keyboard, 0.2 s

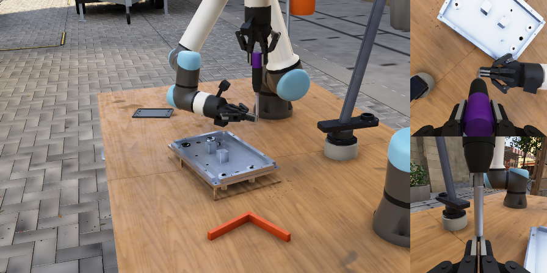R 122 520 1420, 85 11 -51, -52 0 -86, 2. L 143 330 1409, 0 100 2, -88 -1 47, 31. Camera 1393, -1 38 93, 100 4 0

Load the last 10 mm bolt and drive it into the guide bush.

R> x2 L> s1 e2 x31
